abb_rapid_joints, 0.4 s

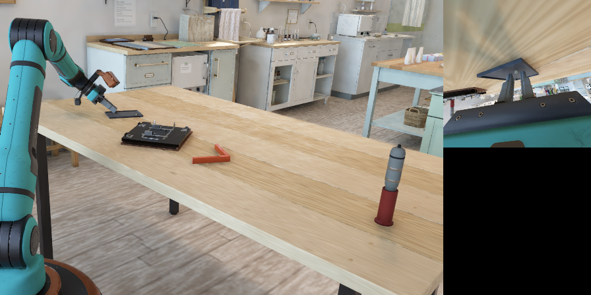R joints -48 30 86 -54 71 109, 769 522 784, 59 -49 -64, 64 77 0, 15. Base. Camera -366 -1097 1297, 72 62 -32, 67 -74 7
MoveAbsJ [-47.7,30.2,85.7,-53.9,71.4,109.0], vmax, fine, tool0;
g_MoveTo 14.9;
Set_base [0.0,0.0,0.0];

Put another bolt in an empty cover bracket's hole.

MoveAbsJ [-47.7,30.3,86.1,-54.0,71.1,109.5], vmax, fine, tool0;
Set_base [0.0,-0.1,0.0];
